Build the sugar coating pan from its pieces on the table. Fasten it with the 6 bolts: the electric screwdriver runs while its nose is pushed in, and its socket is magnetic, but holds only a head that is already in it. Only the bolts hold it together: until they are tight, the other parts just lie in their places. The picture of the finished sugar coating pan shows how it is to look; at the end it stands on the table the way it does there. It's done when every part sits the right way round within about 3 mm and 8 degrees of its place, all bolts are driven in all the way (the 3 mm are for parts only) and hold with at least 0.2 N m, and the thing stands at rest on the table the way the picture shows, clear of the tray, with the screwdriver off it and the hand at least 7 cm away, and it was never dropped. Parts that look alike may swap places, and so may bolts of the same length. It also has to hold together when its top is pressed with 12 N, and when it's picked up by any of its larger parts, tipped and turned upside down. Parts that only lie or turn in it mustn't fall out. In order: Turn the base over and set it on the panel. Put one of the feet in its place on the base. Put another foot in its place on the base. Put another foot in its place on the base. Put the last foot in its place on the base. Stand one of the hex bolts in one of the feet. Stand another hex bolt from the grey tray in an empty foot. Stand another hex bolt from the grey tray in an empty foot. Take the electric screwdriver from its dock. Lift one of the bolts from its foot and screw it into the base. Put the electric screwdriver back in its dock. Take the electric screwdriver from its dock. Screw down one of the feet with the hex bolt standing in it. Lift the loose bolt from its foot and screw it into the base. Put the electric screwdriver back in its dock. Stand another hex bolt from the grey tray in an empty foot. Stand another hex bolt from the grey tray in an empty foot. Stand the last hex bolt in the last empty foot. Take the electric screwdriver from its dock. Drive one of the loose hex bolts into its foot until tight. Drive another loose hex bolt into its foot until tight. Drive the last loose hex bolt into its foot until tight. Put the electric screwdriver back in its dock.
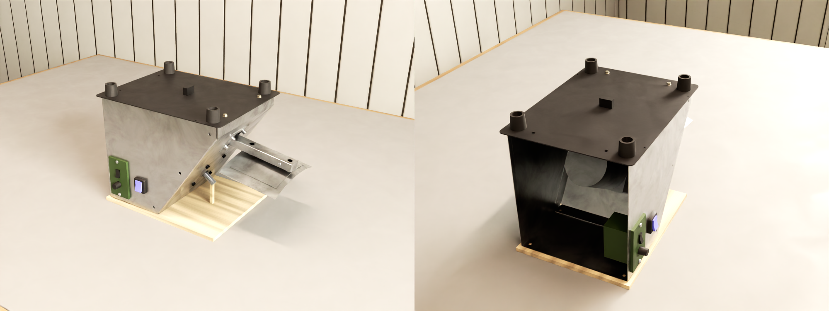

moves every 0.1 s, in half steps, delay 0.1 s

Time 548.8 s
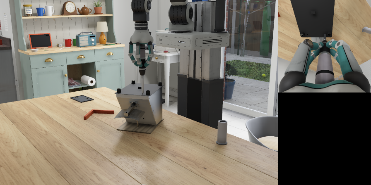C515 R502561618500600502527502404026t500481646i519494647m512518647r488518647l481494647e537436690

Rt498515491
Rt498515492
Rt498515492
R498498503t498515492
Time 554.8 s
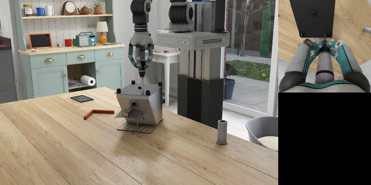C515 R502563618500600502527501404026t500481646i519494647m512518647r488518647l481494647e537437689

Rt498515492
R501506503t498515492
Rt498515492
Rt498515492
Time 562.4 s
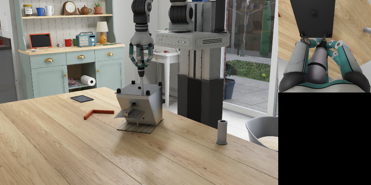C515 R502563618499600502527502404019t500469649i517496646m505509641r494510643l484504643e537437689

Rt499533481i481500491m492491493l524479489
Rt499534481
Rt499534481
Ri482500491m491491492
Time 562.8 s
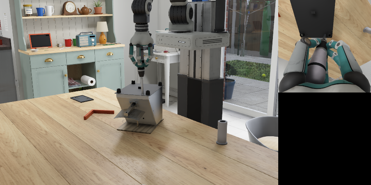C515 R502563618499600502527502404019t500469649i517496646m505509641r494510643l483504643e537437689

hold
hold
hold
Rm490491491
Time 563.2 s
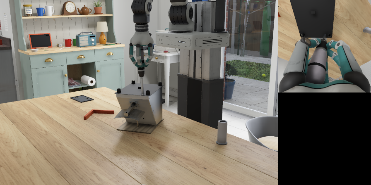C515 R502563618499600502527502404019t500469649i517496646m505509641r494510643l483504643e537437689

hold
Ri482500492
Ri481502491m491486489l524480489
hold
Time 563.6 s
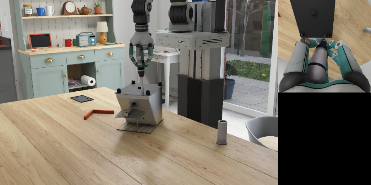C515 R502563618499600502527502404019t500469649i517496646m505509641r494510643l483504644e537437689

Ri482500491m492490492
Ri483499492r510488489l523479490
R502496504m491490492r511488489
R502488504i482500492m491491492r510484487
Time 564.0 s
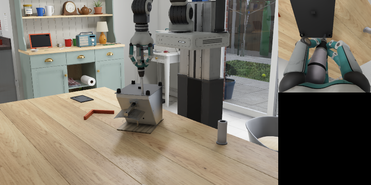C515 R502563618499600502527502404019t500469649i517496646m505509641r494510643l483504644e537437689

R501476503
R499460502i482500491m490490491
R498448503i483499491r511487488
R495444507i482500491r511484486
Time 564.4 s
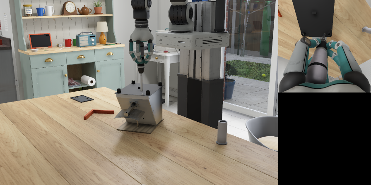C515 R502557618499600502527502404019t500469649i517496646m505509641r494510643l483504644e538435691

R470456516497500498500i483500491l524479489
R439472526493500493500i481502490m491486488l525480488
R418486536490500486500i482500491m491490491l524479489
R414494538487500484500i483499491r510487488
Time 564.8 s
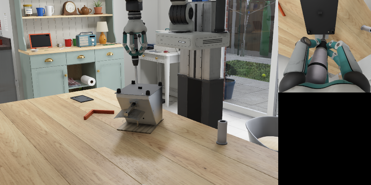C515 R493550622503600499527498404019t500469649i517496646m505509641r494510643l483504644e537432696

R412496540484500484500
R412496540484500484500i483500491r511484486
R414502538487500487500
R423514535491500489500m490490491
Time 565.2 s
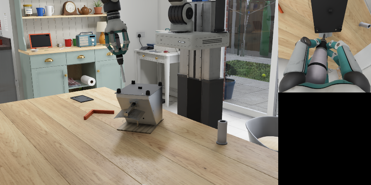C515 R474550629516598488526484405019t500469649i517496646m505509641r494510643l483504644e527434700

R450524524495500494500
R478530511
R495522504i483500492
R499510502
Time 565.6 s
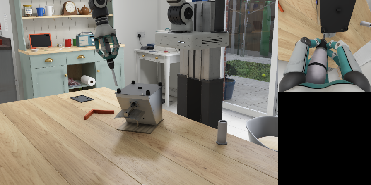C515 R465556633520597484525479405019t500469649i517496646m505509641r494510643l483504644e518439699

hold
R499498504m489491490
hold
Ri482502490m492486489l525480489
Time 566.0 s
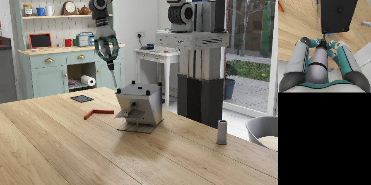C515 R465557633520597484525480405019t500469649i517496646m504509641r493510643l483504644e517440699

hold
Ri483501491m492490491l524479489
Ri484500492r511488488
Rm491490491
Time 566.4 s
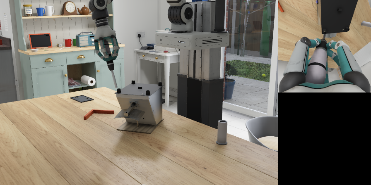C515 R465557633520597484525480405019t500469649i517496646m505509641r494510643l483504644e517440699

hold
Rm490490491r511484486
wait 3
Rm490490491
hold
Rm489490490
hold
hold
Ri482503490m492486489l525480488
hold
Ri484500492m492489491r510487489l524479489
Rm491490491
hold
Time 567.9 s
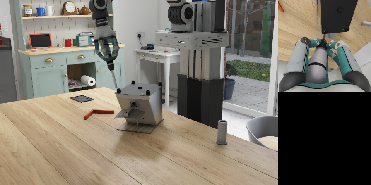C515 R465557633520597484525480405019t500469649i517497646m505509641r494510643l483504644e517440699

Ri483501492m490490491r511484487
hold
Rr511484486
Ri484500492r511487488
hold
Rr511484486
Rm489490490
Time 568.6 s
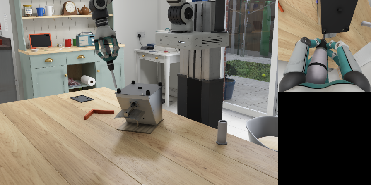C515 R465557633520597484525480405019t500469649i517497646m505509641r493510643l483504644e517440699

hold
Ri484499492r511487488
hold
Ri482502490m492486489r511484486l525480488
hold
Ri483501491m491490491l524479489
Ri484500492m491490491r510488489
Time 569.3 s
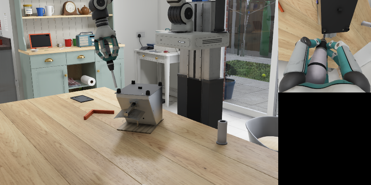C515 R465557633520597484525480405019t500469649i517497646m505509641r493510643l483504644e517440699

hold
Rr511487488
Rm490490491r511484486
hold
Ri484499492r511487489
hold
R510496510499500504500r511487488
R524496519499502512500i484500491m489490490r511484486
R530496523500502514500i484500492
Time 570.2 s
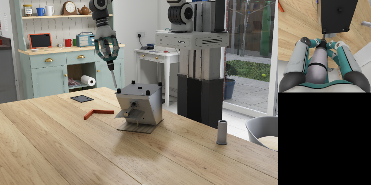C515 R466557633517597484526480405019t500469649i517497646m504509641r493510643l483504644e520437700

R527500521501500513500m489491490l525480488
R514502515500500507500i485499493m489490490r511487488
hold
Ri484500492m489491490r511484486
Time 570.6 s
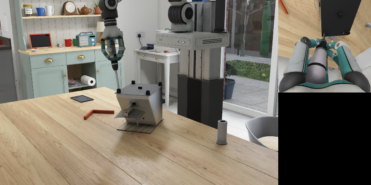C515 R470558637510598484526482405019t500469649i517497646m504509641r493510643l483504644e524434702

hold
hold
Rm492486489r511489489
hold
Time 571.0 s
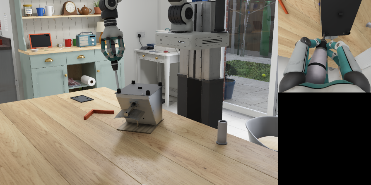C515 R470558637510598484526482405019t500469649i517497646m504509641r493510643l483504644e524434702

Ri484501491m491490491r511484486l524480489
hold
R501498503i484500492r510488489
R502500504r511488489
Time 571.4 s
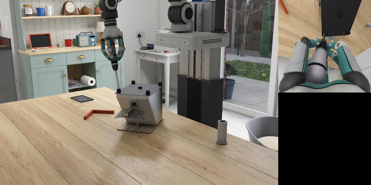C515 R470558637510598484526482405019t500469649i517497646m505509641r493510643l483504644e524434702

R502500504i485499493m490490491
R502500504i484500492r511484487
hold
R501500503m489490490
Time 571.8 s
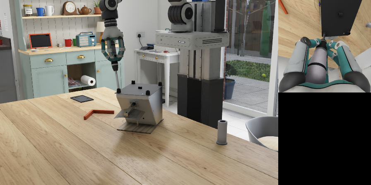C515 R471558637510598484526482405019t500469649i517497646m505509641r494510643l483504644e524435702

R501502503i485499493r511487489
hold
Rr511487488
Ri484500492m488491490r511484486
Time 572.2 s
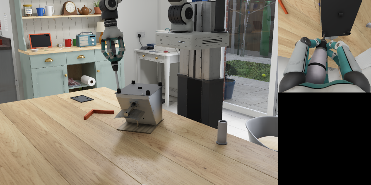C515 R470558637510598484526482405019t500469649i517497646m504509641r494510643l483504644e524435702

hold
hold
Ri484501492m492486489r511488489
hold
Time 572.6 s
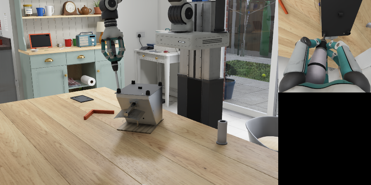C515 R470558637510598484527482405019t500469649i517497646m504509641r493510643l483504644e524435702

Ri484500492m491489491
hold
R502498501
hold
R503498499m490489490r511487488
R503498499
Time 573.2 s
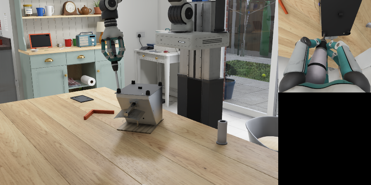C515 R470558636510598484526482405019t500469649i517497646m505509641r494510643l483504644e524435702

R504498498m489490490
Ri485500493r512487488
R503498499
R504498498i484501492r511484487
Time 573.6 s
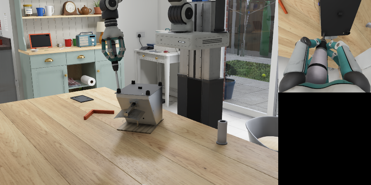C515 R471558636510598484527482405019t500469649i517497646m505509641r494510643l483504644e524435702

R502498497m488490490
R501496498
Ri485500493m488490489r511487488
hold
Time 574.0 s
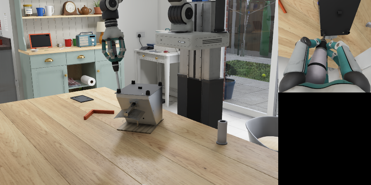C515 R471559635510598484527482405019t500469649i517497646m504509641r493510643l482504644e524435701

R501498503
Rr511484486l525480488
Rm487490489
hold
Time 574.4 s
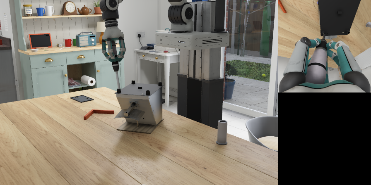C515 R472559634510598484526482405019t500469649i517497646m504509641r493510643l482504644e524435701

Rr511487488
Ri484502491m492486489r511488489l524480489
Ri483503490r511484486l525480488
Ri484501492m491490491l524480489
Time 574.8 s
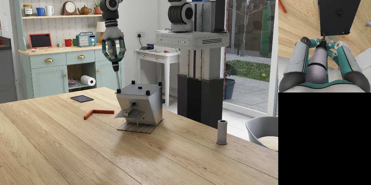C515 R472559634510598484526482405019t500469649i517497646m504509641r493510643l482504644e524435701

Ri485500493r510487489
hold
R501496503502500501500
R502496501503500502500i485500492m490490491r511487488
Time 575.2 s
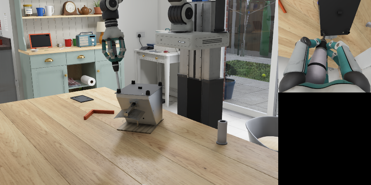C515 R472559634510598484526482405019t500469649i517497646m505509641r493510643l483504644e524435701

R506494495508500503500
R511492488513500506500
R512492479518500510500
R511494476519500511500i485499493m489490490
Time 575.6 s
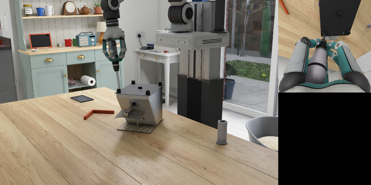C515 R472558633507599490527488404019t500469649i517497646m505509641r494510643l483504644e525435699

R510496478519500508500
R511498481517500507500r512487488
R510498485514500507500i484500492m488491490r511484486l525480488
R510496490510500507500r511484487
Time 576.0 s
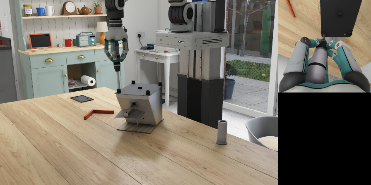C515 R475558627500600505527505404019t500469649i517497646m505509641r494510643l483504644e527439692

R505496496507500505500i485499492r511487488
Ri484501491m492486489r511488489l524480489
hold
R501496503i485500492m491489491
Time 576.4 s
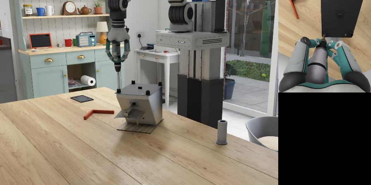C515 R475558626497599510527510404019t500469649i516497646m505508641r494510643l483504644e527440690

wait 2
Rm490490490
Rr511488488
Rm489490490
R501496503500492500500i485499493r512488488
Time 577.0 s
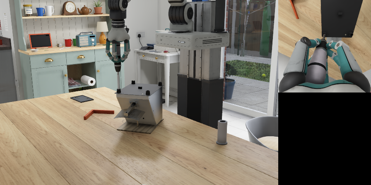C515 R475558626497600510527510404019t500469649i517497646m505508641r494510643l483504644e527440690

R502498504500470500500i485500492r511484487l525480488
R505498506500452500500
R507498507500444500500m489491490
R506498509500444500500i485499493m489490490r511487489l524480489
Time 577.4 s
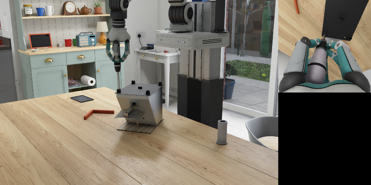C515 R476558626496600509545510411019t500469649i516497646m505509641r493510643l482504644e528439691

R503498507500450500500
R504498505500468500500m488491490r511487488
R501498503500506500500
R497498501500540500500i485500493r511484487l525480488
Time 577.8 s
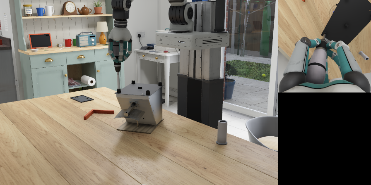C515 R477558627493600507573510432019t500469649i516497646m504509641r493510643l482504644e529438692

R495498497500560500500
R494498498500570500500
R493498500500574500500i486499493r511487488
R493498503500576500500m487491490
